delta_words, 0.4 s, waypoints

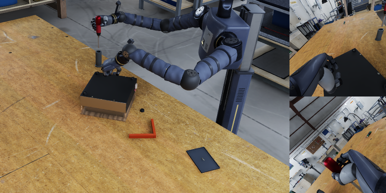R -224 869 2083, -11 5 -99, -99 -8 11, 22, tips 16 27 124, 21 66 125, 4 63 125, -12 62 122, -28 63 109. L -109 953 1633, 6 96 27, 98 0 -20, 2, tips 17 -35 106, 18 -60 108, 6 -43 74, -10 -40 66, -21 -39 60. Base. Camera 1152, 4 55 84, 100 -6 0

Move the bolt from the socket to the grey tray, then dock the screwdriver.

R down 4 tipaway 0 close 15t503534487i500481493m500491496r500495498l500501500 L right 0t500500500i500500501m500499500l500500500 B500500500
